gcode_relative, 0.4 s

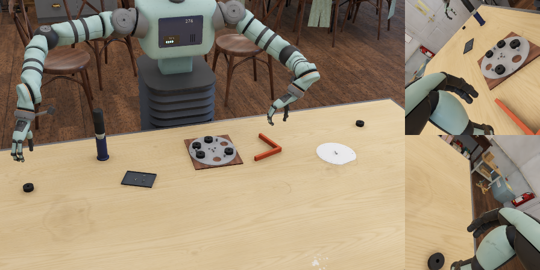R 496 -639 151, -1 1 -100, 85 -52 -1, 50, tips 13 8 105, 20 70 105, 5 71 105. L 522 270 162, 0 0 -100, -17 99 0, 46, tips 13 -10 105, 20 -69 106, 6 -68 105. Base. Camera 1901 -444 1050, -81 24 -53, 28 96 2

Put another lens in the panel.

T1 G91 G1 X-1.5 Y-14.9 Z-68.7 A0.1 B0.3 C-14.6 S50.4
